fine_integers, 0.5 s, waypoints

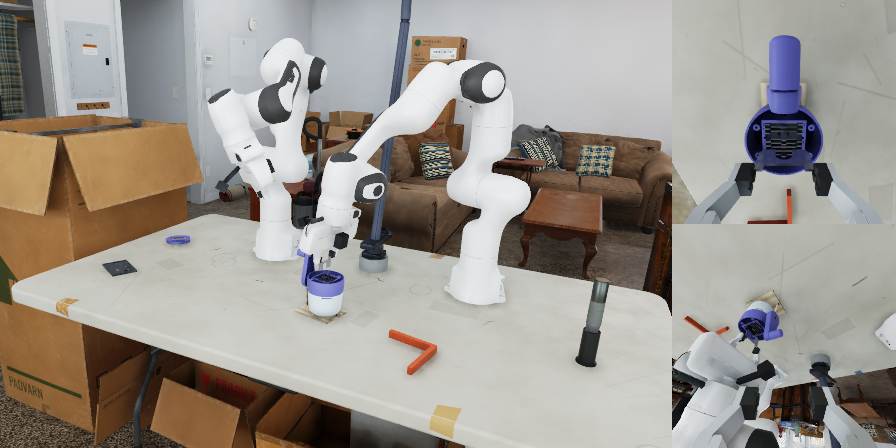R 436 -175 327, -21 33 -92, -66 -74 -12, 42. L 404 5 173, -4 -17 -99, -97 23 0, 49. Camera 1617 575 662, -87 -39 -28, -42 91 4
43573,-17454,32691,-26850,9838,4622,4234,40361,466,17258,18637,-23527,1571,4913

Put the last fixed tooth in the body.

37597,-26942,34537,-28595,4154,4554,4234,40297,466,15558,18626,-23540,1578,3813
